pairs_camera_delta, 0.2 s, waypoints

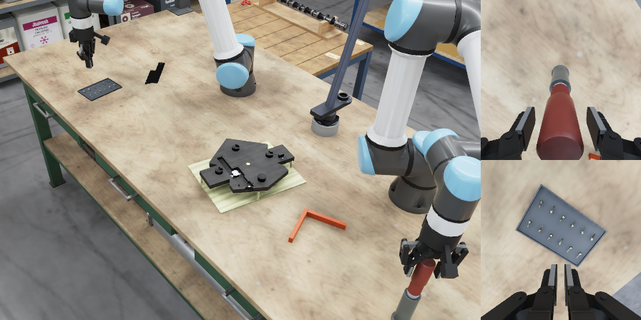R -589 -384 1879, -4 77 64, -15 63 -76, 8. L 407 242 1071, -5 77 64, -100 -6 0, 58. Camera 1063, 4 -77 -64

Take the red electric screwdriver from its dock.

R: position x=+0 y=+4 z=+0 rotation rx=-0.1 ry=+1.5 rz=+1.3 grip=+1 | L: position x=+0 y=+0 z=+0 grip=-40
